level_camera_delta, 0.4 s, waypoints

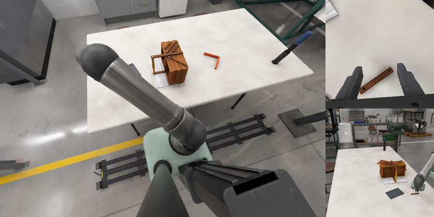R -244 610 408, 58 79 -18, -31 1 -95, 56. Base. Camera 664, 0 91 40, 100 0 0

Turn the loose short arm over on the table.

R501494495516550527500
